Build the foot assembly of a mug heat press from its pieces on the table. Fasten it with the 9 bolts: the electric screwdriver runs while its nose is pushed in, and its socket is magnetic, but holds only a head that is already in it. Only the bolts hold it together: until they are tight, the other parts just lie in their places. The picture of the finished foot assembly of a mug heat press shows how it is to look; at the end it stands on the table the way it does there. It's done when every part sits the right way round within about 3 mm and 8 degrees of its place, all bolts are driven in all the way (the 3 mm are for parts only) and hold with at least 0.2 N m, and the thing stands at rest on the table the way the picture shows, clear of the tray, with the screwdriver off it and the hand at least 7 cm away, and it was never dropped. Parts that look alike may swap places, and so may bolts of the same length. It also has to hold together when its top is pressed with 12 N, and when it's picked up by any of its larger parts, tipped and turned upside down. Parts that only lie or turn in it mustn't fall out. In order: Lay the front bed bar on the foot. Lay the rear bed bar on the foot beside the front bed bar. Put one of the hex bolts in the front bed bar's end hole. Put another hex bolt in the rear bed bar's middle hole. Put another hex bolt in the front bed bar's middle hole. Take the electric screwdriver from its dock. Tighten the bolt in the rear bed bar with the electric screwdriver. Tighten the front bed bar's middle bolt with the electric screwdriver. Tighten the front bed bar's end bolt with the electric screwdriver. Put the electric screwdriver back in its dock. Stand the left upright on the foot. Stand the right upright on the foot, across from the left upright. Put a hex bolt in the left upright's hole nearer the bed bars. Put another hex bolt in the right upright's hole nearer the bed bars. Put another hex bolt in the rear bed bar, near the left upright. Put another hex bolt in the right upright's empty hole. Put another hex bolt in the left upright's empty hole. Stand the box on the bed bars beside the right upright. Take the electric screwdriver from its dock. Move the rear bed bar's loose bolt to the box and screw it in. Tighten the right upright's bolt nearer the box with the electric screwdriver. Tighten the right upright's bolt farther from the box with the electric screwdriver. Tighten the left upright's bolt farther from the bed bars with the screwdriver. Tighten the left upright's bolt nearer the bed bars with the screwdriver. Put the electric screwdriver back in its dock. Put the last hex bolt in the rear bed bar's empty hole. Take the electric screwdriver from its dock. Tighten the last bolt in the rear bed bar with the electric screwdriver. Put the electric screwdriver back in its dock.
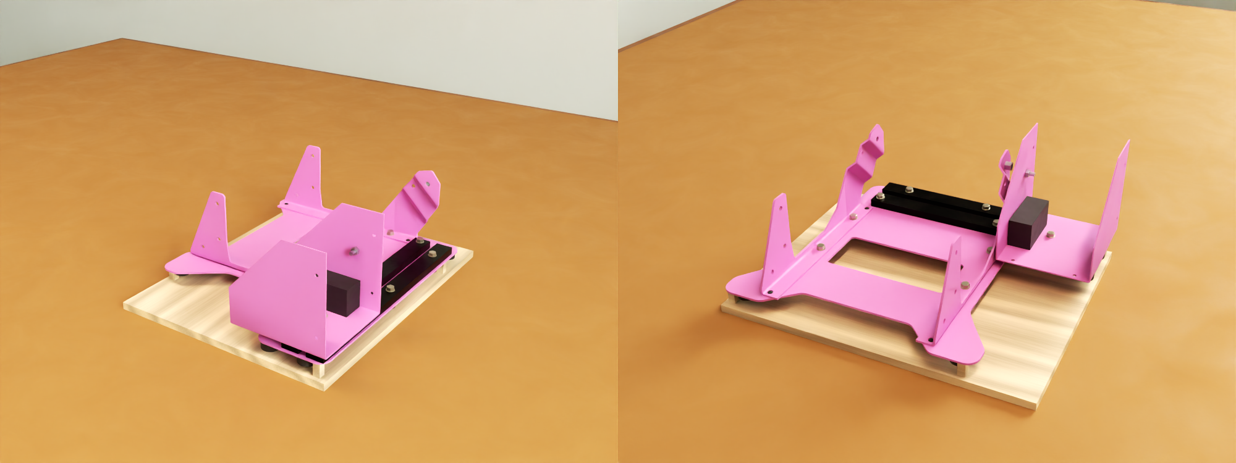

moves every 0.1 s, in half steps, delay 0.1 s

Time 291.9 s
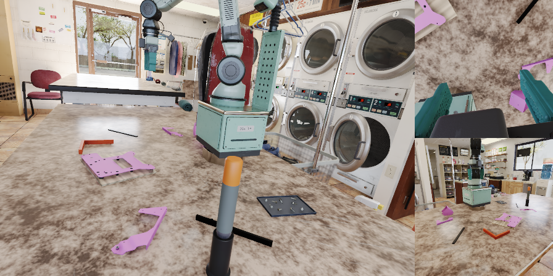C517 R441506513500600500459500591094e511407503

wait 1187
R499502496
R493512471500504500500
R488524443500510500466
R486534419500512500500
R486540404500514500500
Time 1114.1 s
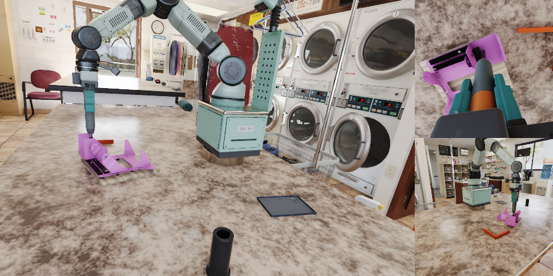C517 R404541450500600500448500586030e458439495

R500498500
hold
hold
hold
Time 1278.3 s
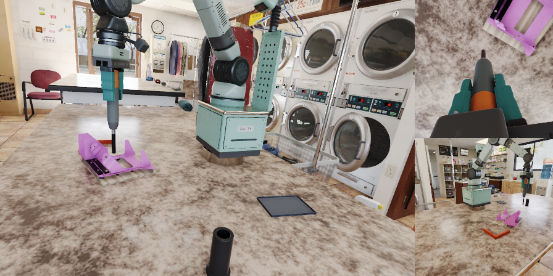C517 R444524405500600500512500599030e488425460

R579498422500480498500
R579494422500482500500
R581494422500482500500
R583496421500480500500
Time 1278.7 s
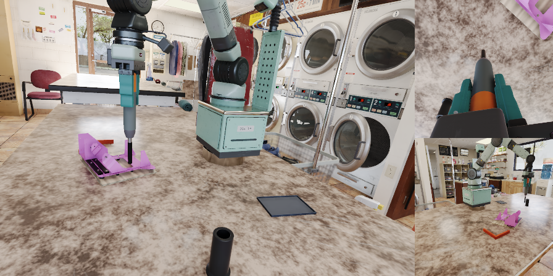C517 R460524389501600500499500600030e493427453

R580500424498480500500
R578498427498482500500
R576498427500484500500
R578498427500484500500
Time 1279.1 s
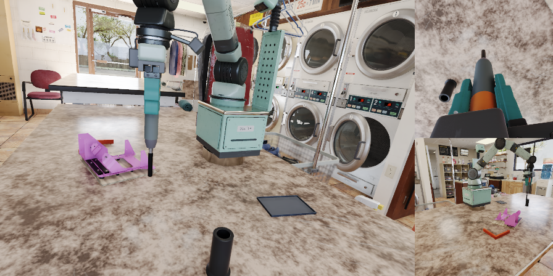C517 R477524373501600500485500599030e499431444

R578500427500482500500
R580500424500482500500
R577500429500484500500
R586498431498484499500
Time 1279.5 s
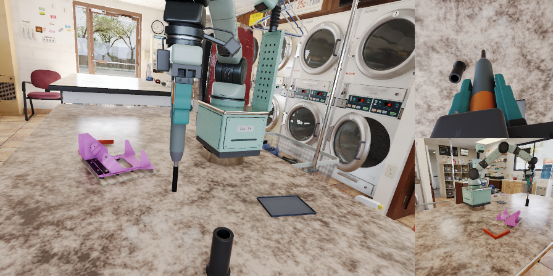C517 R493524358500600501473499596030e505438434

R585496437498486499500
R582500440500486500500
R568508450500488500500
R544520468
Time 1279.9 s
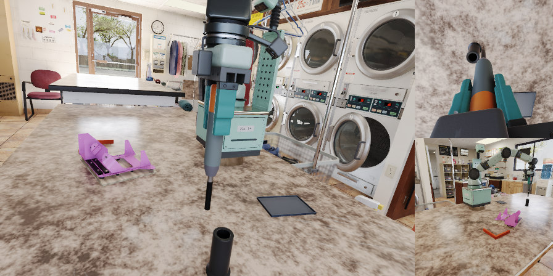C517 R511524345501600500463500593030e514448425

R521522484
R509516496500498500500
hold
R500498500
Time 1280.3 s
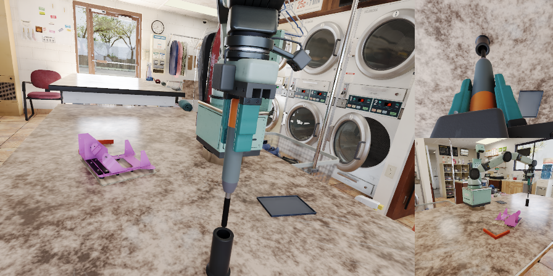C517 R517528341501600500460500591030e517454421

hold
hold
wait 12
R500504500
R502512500
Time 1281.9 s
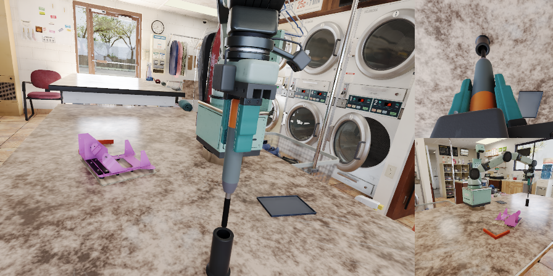C517 R517528341501600500459500591030e517454421

R502526500
R501536498
R500544498
R498548499
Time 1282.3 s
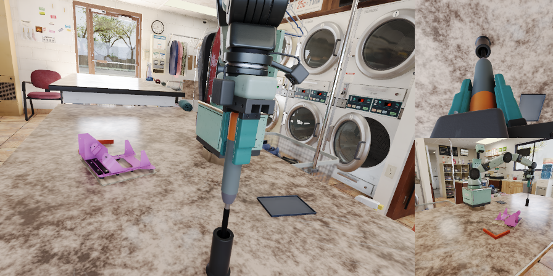C517 R517534340501600500459500591030e517456420

R498550500
R498550500
R500546500
R500542502
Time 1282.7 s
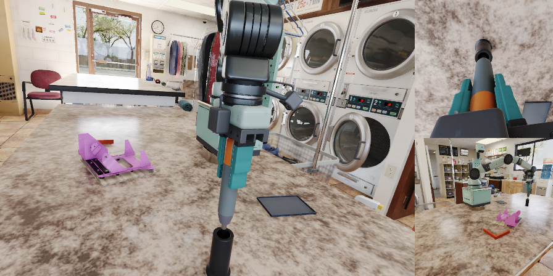C517 R517545340501600500459500591030e517460418

R500528500
hold
hold
hold
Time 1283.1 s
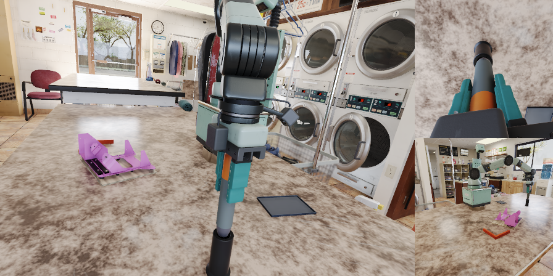C517 R517550340501600500459500591030e516463417

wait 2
R500500500
R500502500
R500506502
R502508500
R502508500
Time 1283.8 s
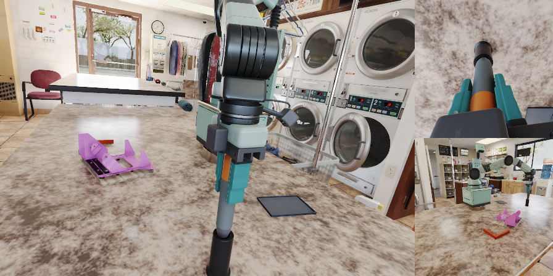C517 R517551340501600500459500591030e516463417

R500506500
R498504500
R498502500
hold
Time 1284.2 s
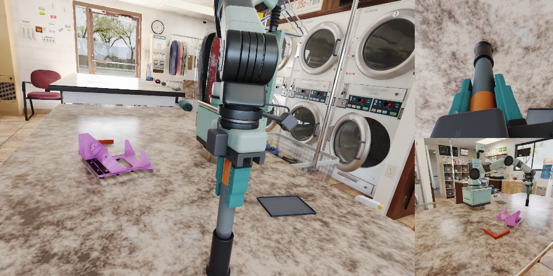C517 R517552340501600500459501591030e516464416

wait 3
R498504500500500502524
hold
hold
R502500500
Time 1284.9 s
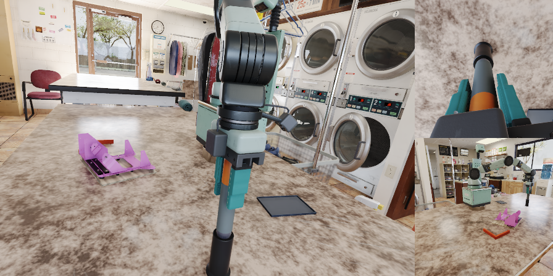C517 R517553340501600500459500591043e516464416

R502498500
R502486500
R500470500
R500452500
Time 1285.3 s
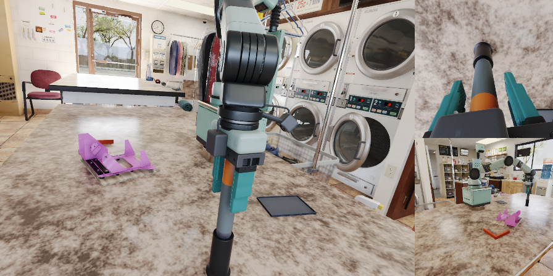C517 R517552340501600500459500591054e517464416

R498442500
R498434500
R499436502
R500444502
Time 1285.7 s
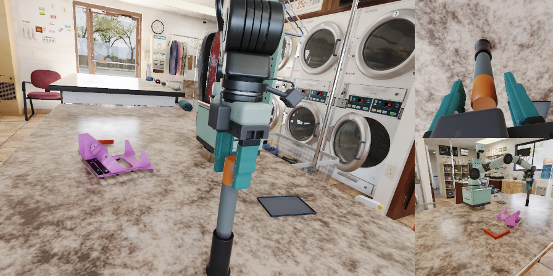C517 R517541340501600500459500591054e517458418

R500456500
R502478500
R500490500
hold
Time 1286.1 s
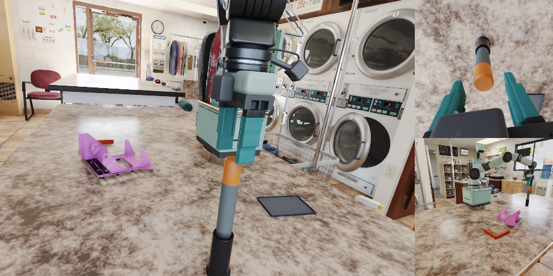C517 R517531340501600500459500591054e517455420

R500500500
hold
hold
hold
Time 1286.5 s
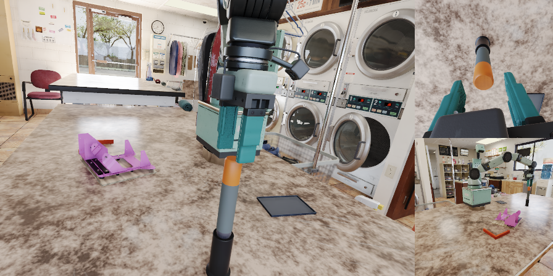C517 R517531340501600500459500591054e517455420

hold
hold
hold
hold
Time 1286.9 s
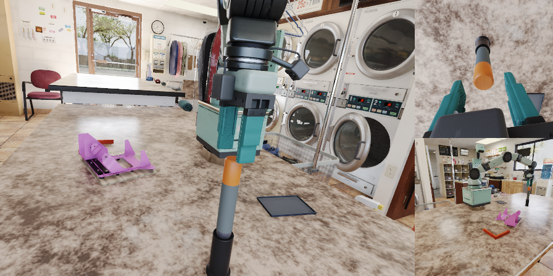C517 R517531340501600500459500591054e517455420

done
